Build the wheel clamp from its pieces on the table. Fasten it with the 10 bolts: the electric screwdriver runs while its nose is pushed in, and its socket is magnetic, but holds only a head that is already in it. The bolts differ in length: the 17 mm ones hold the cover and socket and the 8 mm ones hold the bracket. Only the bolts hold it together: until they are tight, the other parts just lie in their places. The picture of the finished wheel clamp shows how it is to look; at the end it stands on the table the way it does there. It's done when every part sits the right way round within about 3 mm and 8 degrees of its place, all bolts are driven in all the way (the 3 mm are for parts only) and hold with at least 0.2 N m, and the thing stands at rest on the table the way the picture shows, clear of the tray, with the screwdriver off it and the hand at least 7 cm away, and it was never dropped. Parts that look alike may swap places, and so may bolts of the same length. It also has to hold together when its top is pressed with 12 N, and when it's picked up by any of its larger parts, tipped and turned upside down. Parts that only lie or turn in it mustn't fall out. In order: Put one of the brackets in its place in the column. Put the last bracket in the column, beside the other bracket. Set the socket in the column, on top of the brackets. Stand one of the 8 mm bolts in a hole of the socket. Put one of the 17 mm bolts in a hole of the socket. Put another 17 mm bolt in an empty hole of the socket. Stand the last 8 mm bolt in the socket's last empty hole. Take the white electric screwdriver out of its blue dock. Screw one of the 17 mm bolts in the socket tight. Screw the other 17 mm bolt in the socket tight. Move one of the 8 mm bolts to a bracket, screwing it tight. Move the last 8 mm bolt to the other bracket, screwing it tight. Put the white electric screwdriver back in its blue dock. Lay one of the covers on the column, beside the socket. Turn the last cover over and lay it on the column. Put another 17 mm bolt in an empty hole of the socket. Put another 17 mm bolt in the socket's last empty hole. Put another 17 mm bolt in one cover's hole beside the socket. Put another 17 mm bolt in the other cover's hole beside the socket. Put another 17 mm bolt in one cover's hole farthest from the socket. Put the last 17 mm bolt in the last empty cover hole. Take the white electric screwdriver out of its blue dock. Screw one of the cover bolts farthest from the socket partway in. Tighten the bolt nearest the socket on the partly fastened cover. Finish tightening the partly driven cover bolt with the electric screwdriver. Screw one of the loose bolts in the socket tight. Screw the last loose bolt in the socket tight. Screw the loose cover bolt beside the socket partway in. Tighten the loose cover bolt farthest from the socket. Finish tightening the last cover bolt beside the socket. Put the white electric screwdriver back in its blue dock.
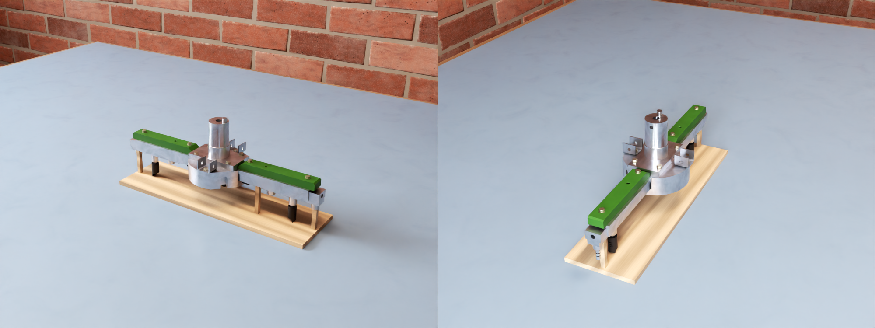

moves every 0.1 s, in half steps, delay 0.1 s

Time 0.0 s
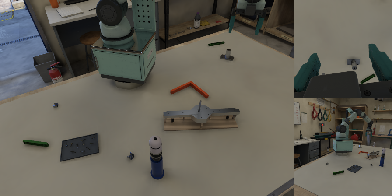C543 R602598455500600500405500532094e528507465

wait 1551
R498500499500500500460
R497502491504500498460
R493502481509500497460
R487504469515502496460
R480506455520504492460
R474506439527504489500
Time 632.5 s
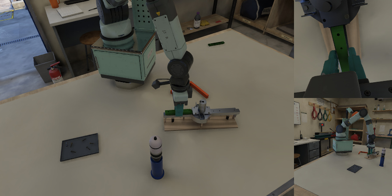C543 R527649389501600499502499400022e497517409

R499460502
R505448503500502500500
R511444505499506502500
R509464504e499476523
R503488502502502501500e512490515
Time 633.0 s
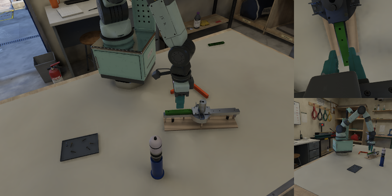C543 R528637390501600498500498400022e493509414

R503496502502502501507
R519484508501510503500e522490522
R538470518501522506500
R556474531502534508500
R573484542502542511500
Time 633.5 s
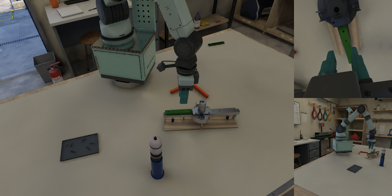C543 R533632392498600499491499400029e497506420

R582490550506548513500
R583492556506550513500
R581494562507550512500
R580494568508550510500
R576496570508550510500
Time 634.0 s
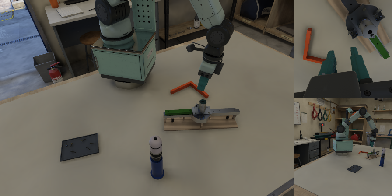C543 R554629407488599507449500414029e514510430

R575498575511550509500
R571498577512550508500
R570498583512552508500
R566500585513550506500
R564500588512550503500
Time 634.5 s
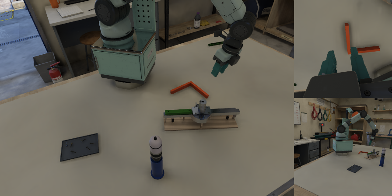C543 R574628428486596523415500448029e526517437

R556498588512548503500
R552498595513548502500
R548500597513548502500
R546500601514548500500
R541500597513546499500
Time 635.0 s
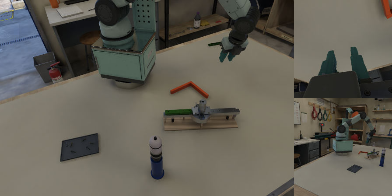C543 R589628453497592538400500492029e532519444

R539498601512546496500
R535498603512546496500
R530498602512544496500
R525500606511544495500
R520504603509544494500
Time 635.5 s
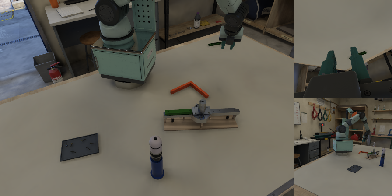C543 R599628482517587546406500535029e533517453

R515506604510542492500
R508510599510540492500
R503518596507540493500
R500526594506538492500
R496532592506536492500
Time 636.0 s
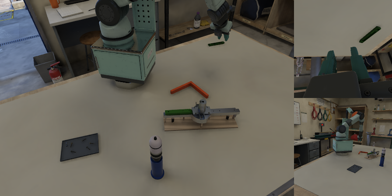C543 R602631509540581542427500568029e536520454

R499532588507536490500
R495540593507538490500
R493544589505536489500
R491548585504534491500
R489550582504530491500
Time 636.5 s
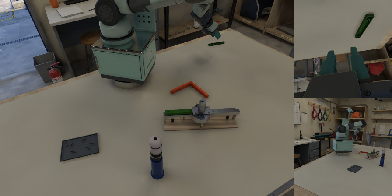C543 R600640534559575529455501589029e549550452

R491550571503526492500
R495548557502522494500
R499544540502516494500e506562552
R503534524501508496500e502560523
R504524512499504497500e498550506
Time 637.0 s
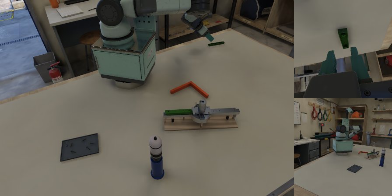C543 R598653551569571517476500597029e554569472

R504514505
R502506501500500500500e498514496
R500502500
hold
hold
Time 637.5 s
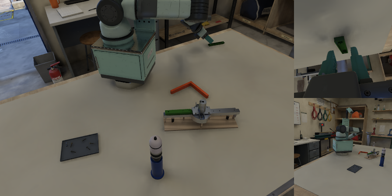C543 R599657553570570515479500598029e554577472

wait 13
R501502498
R501508498
R503514499
R506518499
R506520499
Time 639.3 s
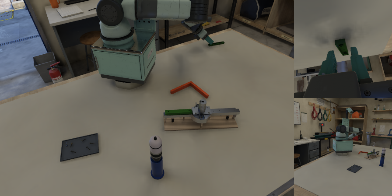C543 R599659553570570515478500598029e554578473

R506520499e498526496
R506512499
hold
R502500501
R500502500500500500497
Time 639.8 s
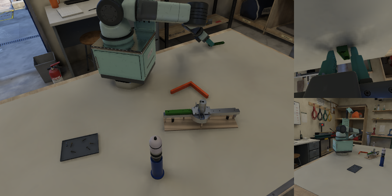C543 R601662553570570515478500598029e553582472

R499502502500500500509
R500500500
R500498500500500500497
hold
hold
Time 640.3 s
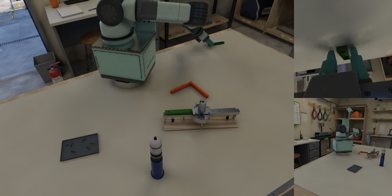C543 R601662553570570515478500598028e553582472

R500500500500500500497
hold
R500500500500500500497
hold
hold
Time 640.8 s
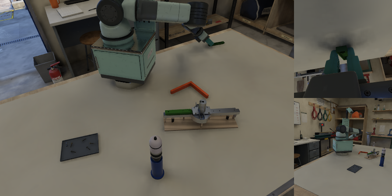C543 R601662553570570515478500598018e553582472

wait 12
R500498500
R501490498499500504500
R502480494496498514500
R502468487492492526500
R503460473490486537500
R504462455488476543500e498438460
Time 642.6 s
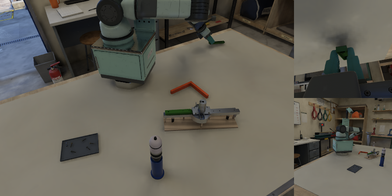C543 R601657550559580514474502597018e554576471

R505468438485468543500
R506472427483460539500
R507472421482454534500e492482451
R507476413483452529500
R509482412479450527500
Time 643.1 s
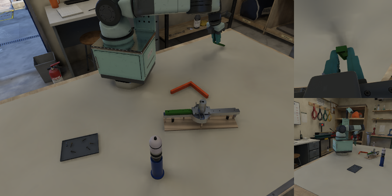C543 R603649532522597513443502582018e552564459

R510482417477448523500
R508484423477446520500
R509486422476446518500
R509488426474446514500
R508488431471444512500
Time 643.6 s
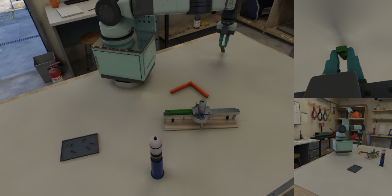C543 R605644510500600497411502545018e551563455

R505488438470444509500
R504488440469446506500
R499490444469446503500
R494492448469446499500e493476488
R489492452469448496500
